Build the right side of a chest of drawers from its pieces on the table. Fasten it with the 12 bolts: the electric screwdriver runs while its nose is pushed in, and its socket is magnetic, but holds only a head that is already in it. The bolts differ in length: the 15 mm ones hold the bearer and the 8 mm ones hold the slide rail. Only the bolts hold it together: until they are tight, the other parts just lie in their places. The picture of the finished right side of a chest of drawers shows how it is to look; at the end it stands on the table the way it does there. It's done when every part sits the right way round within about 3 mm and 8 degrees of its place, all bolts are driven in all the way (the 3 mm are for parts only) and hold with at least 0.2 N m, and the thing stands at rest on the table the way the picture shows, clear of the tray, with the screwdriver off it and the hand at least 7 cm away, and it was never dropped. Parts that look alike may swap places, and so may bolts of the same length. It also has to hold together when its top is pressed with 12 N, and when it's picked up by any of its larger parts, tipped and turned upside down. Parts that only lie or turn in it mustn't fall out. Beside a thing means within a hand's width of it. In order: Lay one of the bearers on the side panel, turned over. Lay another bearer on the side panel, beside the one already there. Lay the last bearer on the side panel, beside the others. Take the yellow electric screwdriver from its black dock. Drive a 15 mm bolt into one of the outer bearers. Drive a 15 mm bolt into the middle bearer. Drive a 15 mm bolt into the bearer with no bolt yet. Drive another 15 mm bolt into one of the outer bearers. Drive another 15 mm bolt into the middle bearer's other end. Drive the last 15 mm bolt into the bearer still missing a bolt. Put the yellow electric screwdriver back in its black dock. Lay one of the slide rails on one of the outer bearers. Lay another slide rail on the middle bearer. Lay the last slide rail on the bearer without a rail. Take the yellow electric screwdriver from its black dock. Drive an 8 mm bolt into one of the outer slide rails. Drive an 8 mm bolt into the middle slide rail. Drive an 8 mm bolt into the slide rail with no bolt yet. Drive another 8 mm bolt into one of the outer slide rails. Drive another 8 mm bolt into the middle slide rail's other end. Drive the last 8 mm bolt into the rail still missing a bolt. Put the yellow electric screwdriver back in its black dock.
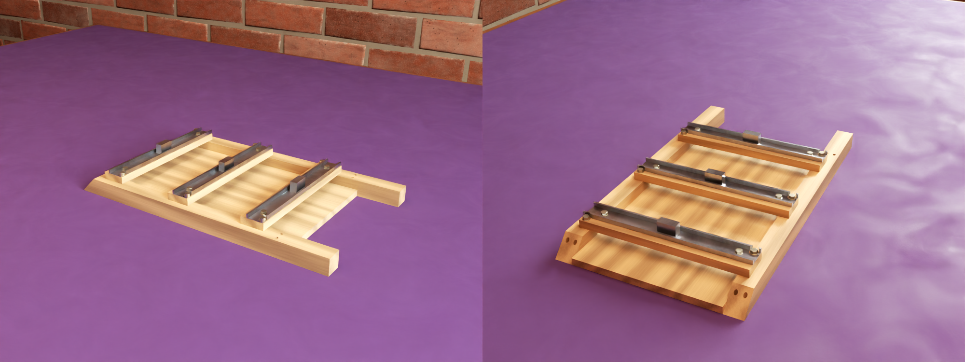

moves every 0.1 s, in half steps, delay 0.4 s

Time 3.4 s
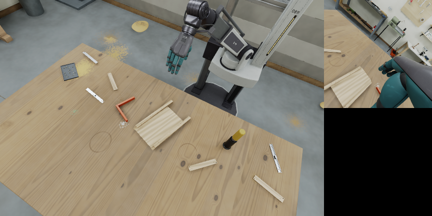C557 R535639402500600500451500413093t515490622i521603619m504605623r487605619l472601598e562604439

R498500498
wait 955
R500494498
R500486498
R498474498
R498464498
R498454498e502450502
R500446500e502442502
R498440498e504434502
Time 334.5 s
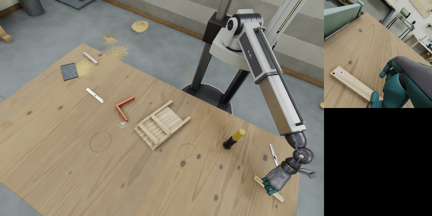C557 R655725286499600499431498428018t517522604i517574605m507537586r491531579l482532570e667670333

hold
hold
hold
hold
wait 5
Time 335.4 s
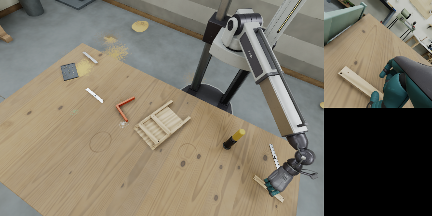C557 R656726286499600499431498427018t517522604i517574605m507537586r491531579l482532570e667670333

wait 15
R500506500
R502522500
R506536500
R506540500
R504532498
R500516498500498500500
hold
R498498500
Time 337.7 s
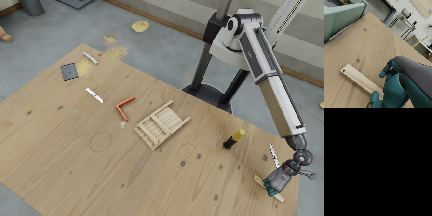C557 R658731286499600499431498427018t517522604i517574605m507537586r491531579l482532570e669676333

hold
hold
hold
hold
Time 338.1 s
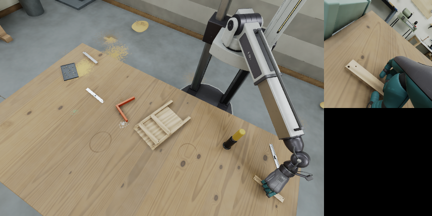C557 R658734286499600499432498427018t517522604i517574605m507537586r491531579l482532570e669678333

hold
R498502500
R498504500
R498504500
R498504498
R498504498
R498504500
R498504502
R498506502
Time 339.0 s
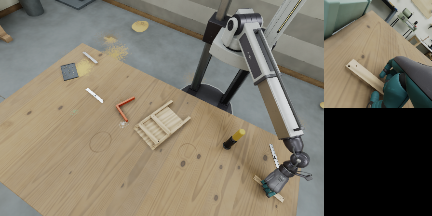C557 R658735286499600499432498427018t517522604i517574605m507537586r491531579l482532570e669679333

R498506500
R498500500
hold
hold
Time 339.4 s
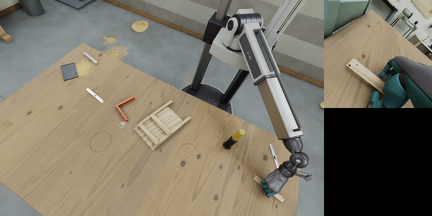C557 R658736286499600499432498427018t517522604i517574605m507537586r491531579l482532570e669680333

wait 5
Ri500500501
Rt500501500i500499501
Rt501504499i501496500
Rt501505500i501495500
Ri501495500
Rt500503500i500495500
Ri500495500
Rt500502500i500495500
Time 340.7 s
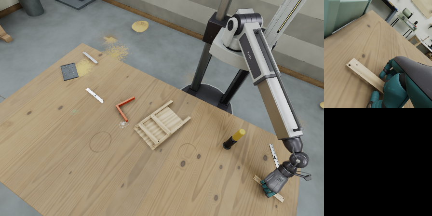C557 R658736286499600499432498427015t517524604i517572605m507536586r491531579l482532570e669679333

Rt500502500i501495499
Rt500499499i500499499
Rt500501498i501497498m500498497r501499497l501499498
Rm500498496r501499496l501499496
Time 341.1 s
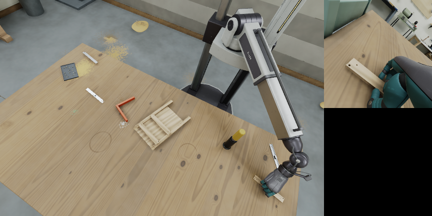C557 R658736286499600498432498427009t517528604i518567605m507536586r491531579l482532570e669679333

Rt500503499i500497499m500498496r501499496
Rm500498496r500499496l501499496
Ri500497499m500498496r500499496l501499496
Rm500499496r500499496
Rm500499496r500499496l500500498
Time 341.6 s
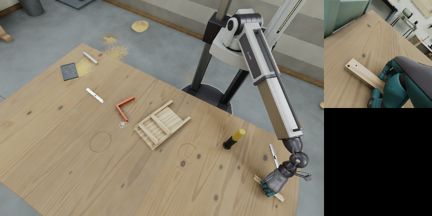C557 R658736286499600499432498427007t517528603i518566604m507535583r492530575l483532567e669680333

Rm500500497l500500498
R498502498m500500497r500500497
hold
hold
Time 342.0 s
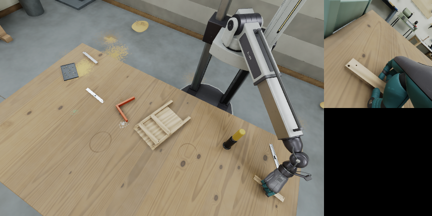C557 R658736286499600499432498427006t517529604i518566605m507533577r492529570l483531562e669679333

Rr500501498
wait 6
R498498500
R498482500
R498462498
R498448500
R498444500
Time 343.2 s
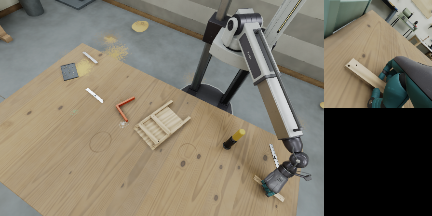C557 R658736286499600499432498427006t517529604i518566605m507533575r492530568l483531561e669679333

R500442500
R500446500
R500466500
hold
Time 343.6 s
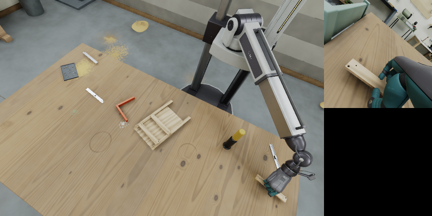C557 R658728286499600499432498427006t518529604i518566605m507533575r492530568l483531561e669671333

hold
hold
hold
hold
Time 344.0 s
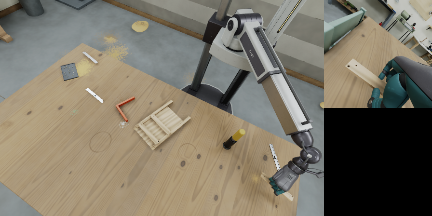C557 R658719286499600499432498427006t518529604i518566605m507533575r492530568l483531561e669665333

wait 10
Rt500502499
hold
hold
hold
hold
hold
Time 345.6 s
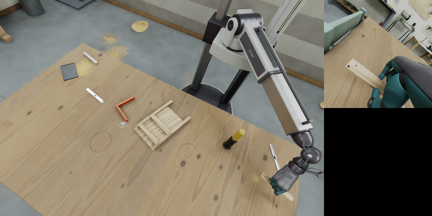C557 R658719286499600499432498427006t518529604i518566605m507533575r492530568l483531561e669665333

hold
Ri500497499
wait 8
Rt500502498
hold
hold
hold
hold
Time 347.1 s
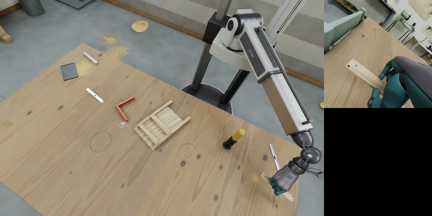C557 R658719286499600499432498427006t518529604i518566605m507533575r492530568l483531561e669665333

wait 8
B500498500
B500488500
B500472500
B499459500
B499455500
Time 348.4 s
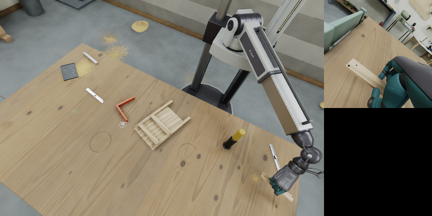C557 R658719286499600499432498427006t518529604i518566605m507533575r492530568l483531561e669665333

B500460500
B500473500
hold
hold
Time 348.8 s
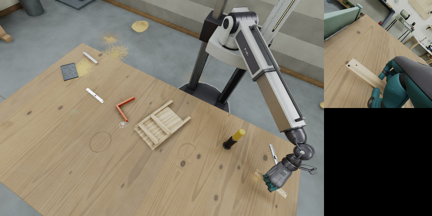C557 R647719292499600499432498427006t518529604i518566605m507533575r492530568l483531561e655665341

hold
hold
hold
hold
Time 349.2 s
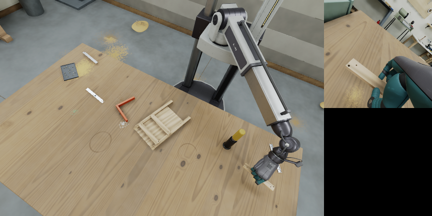C557 R639719297499600498432498427006t518529604i518566605m507533575r492530568l483531561e650665344

hold
hold
hold
hold
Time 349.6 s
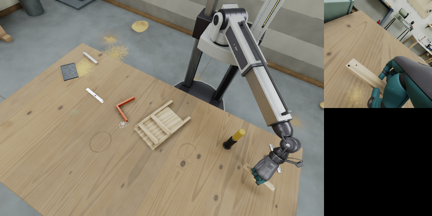C557 R639719297499600499432498427006t518529604i518566605m507533575r492530568l483531561e650665344

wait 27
R492484506500494500500
R481460517500486500500
R470436528500478500500
R462422530502470500500
R458422533502466500500i501496499
R454428533502464500500
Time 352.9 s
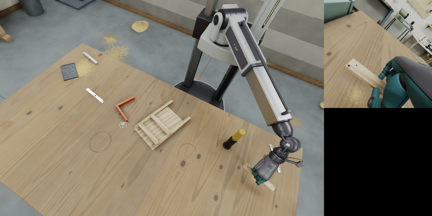C557 R639717298499600499434498425006t518529604i518566605m507533575r492530568l483531561e648662347

R452434533500464500500t499502499
R450438535500462500500
R450440537502462500500
R452444537502462500500
